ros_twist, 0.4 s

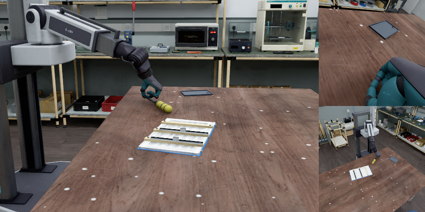R 562 -136 771, -28 9 -96, 83 52 -19, 0, tips 19 42 103, 20 53 102, 7 33 76, -8 29 69, -17 31 62. Base. Camera 745 -1701 1165, -8 96 -26, 100 8 0

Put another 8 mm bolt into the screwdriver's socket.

twist: {linear: {x: -0.002, y: 0.000, z: 0.001}, angular: {x: 0.19, y: -0.35, z: 0.00}}
gripper: {position: 0.000}
thumb: {thumb_x: 0.000, thumb_y: 0.000, thumb_z: 0.000}
index: {index_x: -0.001, index_y: 0.004, index_z: 0.002}
middle: {middle_x: 0.000, middle_y: 0.000, middle_z: 0.000}
ring: {ring_x: 0.000, ring_y: 0.000, ring_z: 0.000}
little: {little_x: 0.000, little_y: 0.000, little_z: 0.000}
cmd_vel: {linear: {x: 0.000, y: 0.000}, angular: {z: 0.000}}
